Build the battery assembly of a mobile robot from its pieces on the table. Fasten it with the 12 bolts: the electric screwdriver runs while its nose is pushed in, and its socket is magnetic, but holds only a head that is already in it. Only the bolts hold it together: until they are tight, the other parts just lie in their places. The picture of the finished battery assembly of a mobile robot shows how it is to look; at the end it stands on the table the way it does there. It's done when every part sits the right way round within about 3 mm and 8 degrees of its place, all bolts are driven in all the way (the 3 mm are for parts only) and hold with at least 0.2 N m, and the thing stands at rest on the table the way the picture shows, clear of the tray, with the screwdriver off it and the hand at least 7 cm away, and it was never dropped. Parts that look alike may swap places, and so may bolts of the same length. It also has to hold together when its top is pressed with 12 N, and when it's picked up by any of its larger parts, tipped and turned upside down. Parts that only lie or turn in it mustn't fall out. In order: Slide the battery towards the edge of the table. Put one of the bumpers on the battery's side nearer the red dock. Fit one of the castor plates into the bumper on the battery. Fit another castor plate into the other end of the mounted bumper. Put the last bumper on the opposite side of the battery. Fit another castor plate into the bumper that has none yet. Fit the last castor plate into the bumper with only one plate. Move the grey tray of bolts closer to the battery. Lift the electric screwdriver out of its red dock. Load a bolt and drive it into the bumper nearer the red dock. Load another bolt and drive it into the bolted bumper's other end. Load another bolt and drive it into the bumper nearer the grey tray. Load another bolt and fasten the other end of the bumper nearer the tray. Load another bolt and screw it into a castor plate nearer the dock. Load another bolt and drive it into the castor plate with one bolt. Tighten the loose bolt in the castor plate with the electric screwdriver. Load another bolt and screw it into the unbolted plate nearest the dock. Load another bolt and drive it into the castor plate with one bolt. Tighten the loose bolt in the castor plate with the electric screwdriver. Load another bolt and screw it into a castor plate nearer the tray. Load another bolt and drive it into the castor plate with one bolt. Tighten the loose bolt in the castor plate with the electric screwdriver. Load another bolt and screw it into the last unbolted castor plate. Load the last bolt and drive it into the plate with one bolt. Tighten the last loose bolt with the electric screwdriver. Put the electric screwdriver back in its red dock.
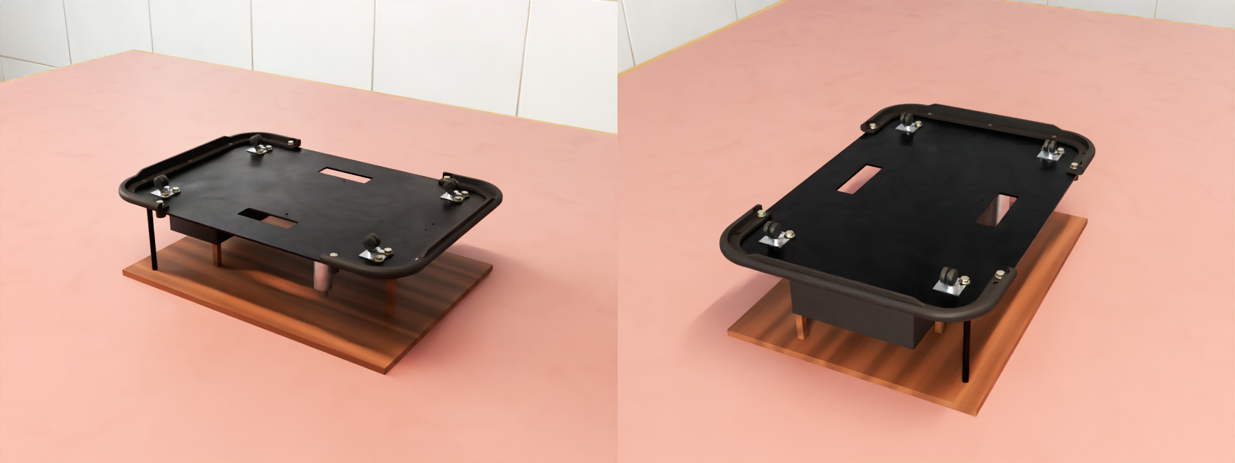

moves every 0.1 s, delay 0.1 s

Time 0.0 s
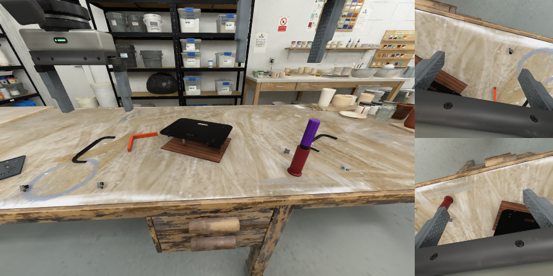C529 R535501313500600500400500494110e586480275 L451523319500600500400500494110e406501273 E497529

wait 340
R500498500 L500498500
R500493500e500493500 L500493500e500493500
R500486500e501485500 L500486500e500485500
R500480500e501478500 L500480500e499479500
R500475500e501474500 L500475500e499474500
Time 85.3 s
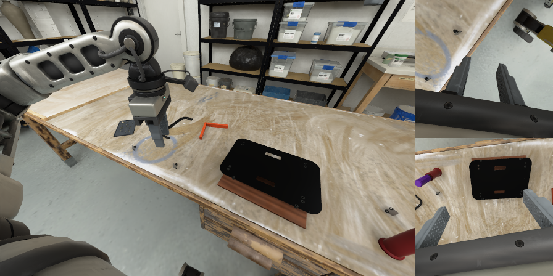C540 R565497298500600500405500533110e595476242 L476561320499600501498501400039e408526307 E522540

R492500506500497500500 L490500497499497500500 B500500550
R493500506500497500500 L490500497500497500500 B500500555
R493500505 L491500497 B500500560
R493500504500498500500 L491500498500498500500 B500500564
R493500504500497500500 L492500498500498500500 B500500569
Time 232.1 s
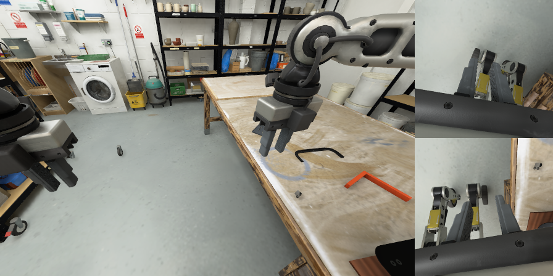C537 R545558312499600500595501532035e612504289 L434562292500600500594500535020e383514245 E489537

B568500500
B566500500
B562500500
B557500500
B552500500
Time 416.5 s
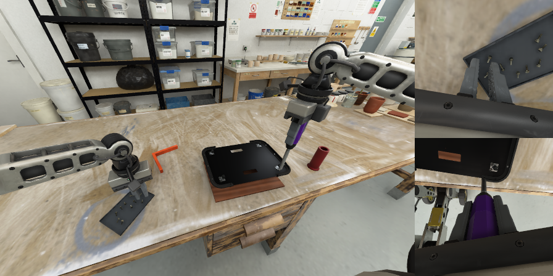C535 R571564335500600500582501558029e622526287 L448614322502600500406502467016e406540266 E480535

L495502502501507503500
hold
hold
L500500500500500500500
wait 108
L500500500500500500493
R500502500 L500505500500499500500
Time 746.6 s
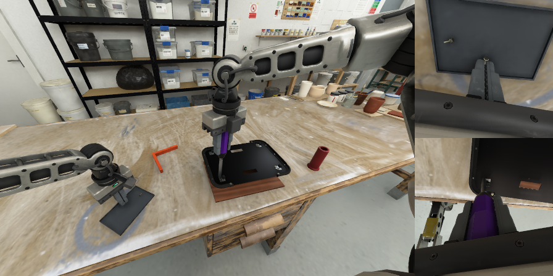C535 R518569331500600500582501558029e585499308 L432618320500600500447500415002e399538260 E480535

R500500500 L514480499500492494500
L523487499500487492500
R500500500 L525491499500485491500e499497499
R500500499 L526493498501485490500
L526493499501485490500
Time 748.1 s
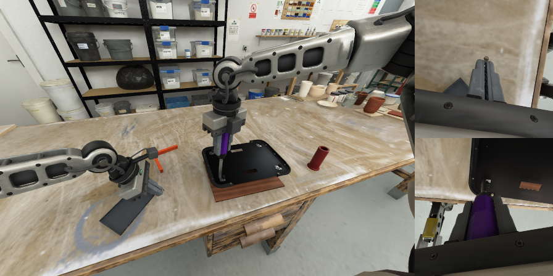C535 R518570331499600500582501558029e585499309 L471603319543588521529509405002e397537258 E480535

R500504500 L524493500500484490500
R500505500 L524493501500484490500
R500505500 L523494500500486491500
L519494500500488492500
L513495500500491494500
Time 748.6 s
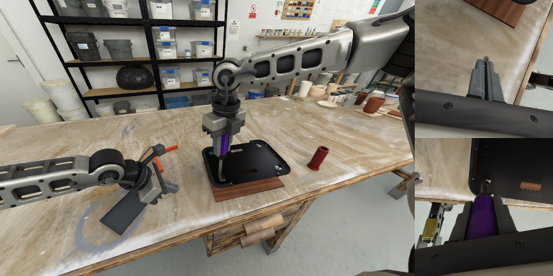C535 R518571331500600500582500558029e585500309 L483599319550579534554502416002e398539260 E480535

L507498500500496497500
L502500500500499499500
hold
hold
hold
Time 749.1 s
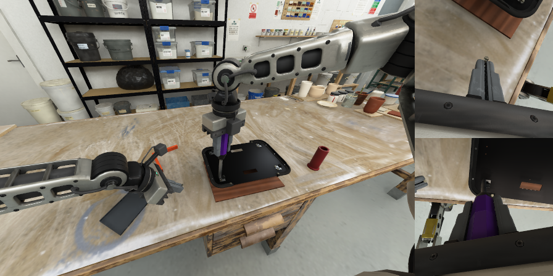C535 R518571331500600500582500558029e585499309 L485598319551578536557500418002e399539260 E480535

hold
hold
hold
hold
hold
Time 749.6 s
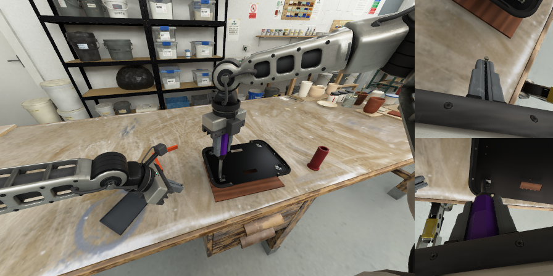C535 R518571331500600500582500558029e585500309 L485598319551578536557500418002e399539260 E480535

hold
hold
hold
hold
hold
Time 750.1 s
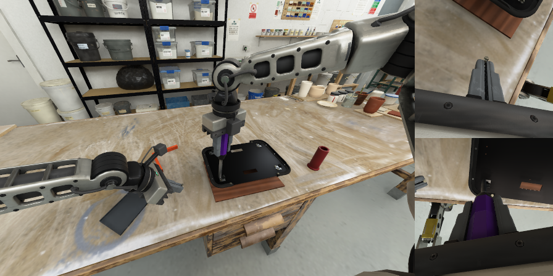C535 R518571331500600500582500558029e585500309 L485598319551578536557500418002e399539260 E480535

hold
hold
R500504500
hold
R500505500
hold
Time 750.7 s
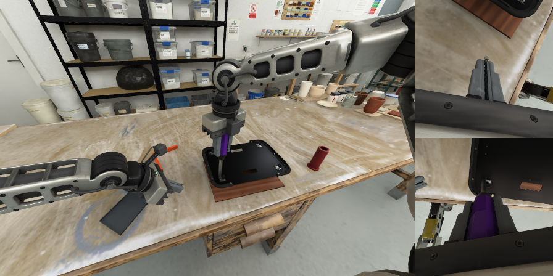C535 R518571331500600500582500558029e585500309 L485598319551578536557500418002e399539260 E480535

hold
hold
hold
hold
R500504500
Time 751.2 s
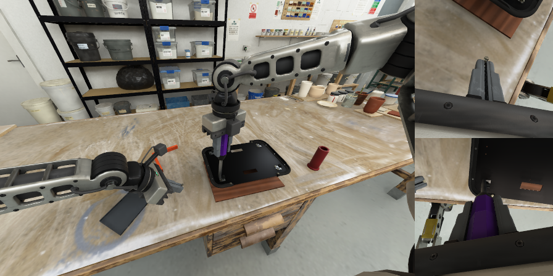C535 R518571331500600500582500558029e585500309 L485598319551578536557500418002e399539260 E480535

hold
hold
hold
hold
hold
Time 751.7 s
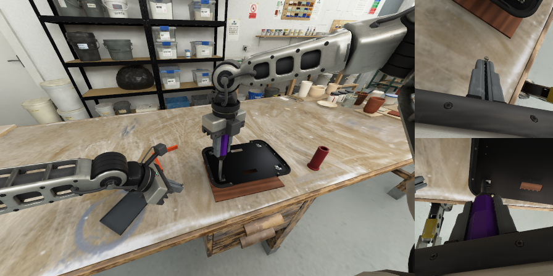C535 R518572331500600500582500558029e585500309 L485598319551578536557500418002e399539260 E480535

hold
hold
hold
hold
hold
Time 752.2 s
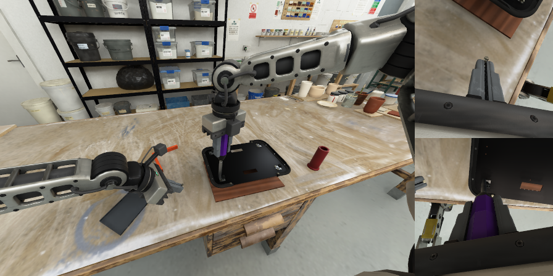C535 R518572331500600500582500558029e585500309 L485598319551578536557500418002e399539260 E480535

hold
hold
hold
hold
hold
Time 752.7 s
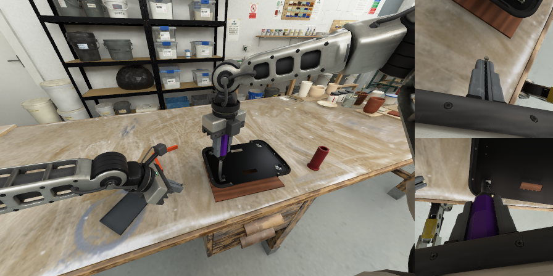C535 R518572331500600500582500558029e585500309 L485598319551578536557500418002e399539260 E480535

hold
hold
hold
hold
hold
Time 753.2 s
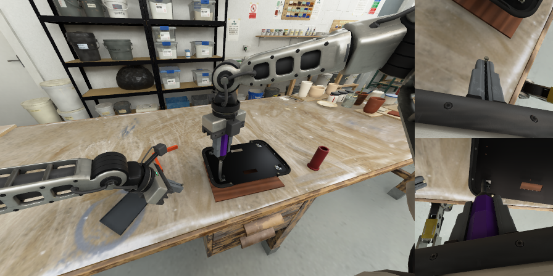C535 R518572331500600500582500558029e585500309 L485598319551578536557500418002e399539260 E480535

hold
R500502500
R500499500
R500496500
R500493500
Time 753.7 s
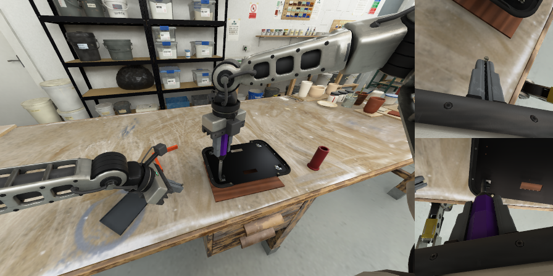C535 R518571331500600500582500558029e585500309 L485598319551578536557500418002e399539260 E480535

R500490499
R499491495
R499496493
R502499493
R504501494
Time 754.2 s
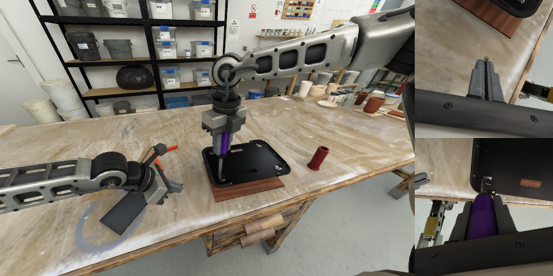C535 R518568329500600500582500558029e586498308 L485598319551578536557500418002e399539260 E480535

R503503496
R501504499
R500505500
R500505500
R500504500
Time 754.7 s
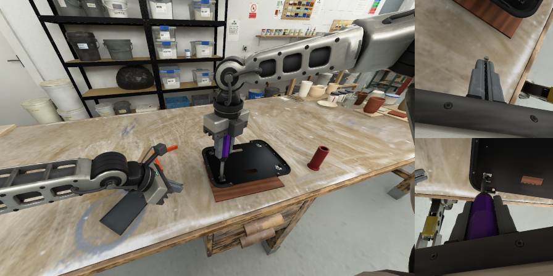C535 R519570328499600500582500558029e586499308 L485598319551578536557500418002e399539260 E480535

R500505500
hold
R500504500
R501503500
R501504500
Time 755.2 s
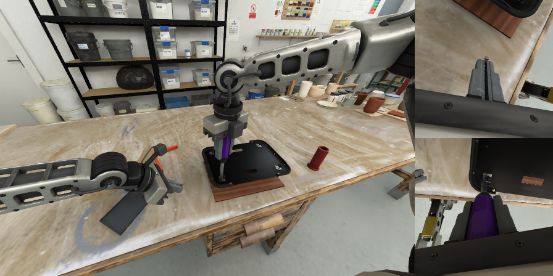C535 R519571328500600500582500558029e586500308 L485598319551578536557500418002e399539260 E480535

hold
R500505500
R500505500
R500505500
R500505500
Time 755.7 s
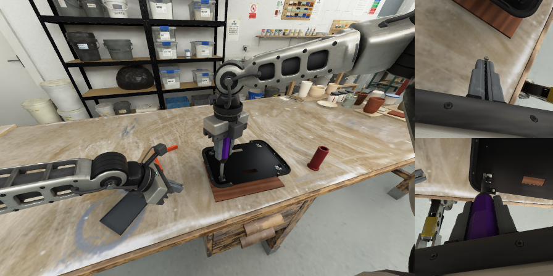C535 R519571328500600500582500558029e586500308 L485598319551578536557500418002e399539260 E480535

hold
hold
hold
hold
hold
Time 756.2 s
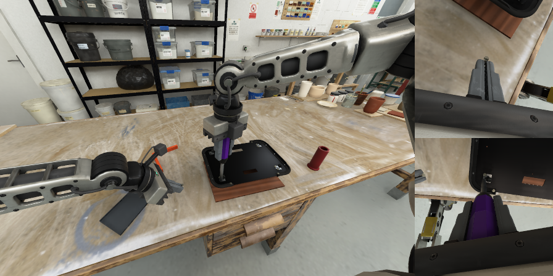C535 R519572328500600500582500558029e586500308 L485598319551578536557500418002e399539260 E480535

hold
hold
R500505500
hold
hold
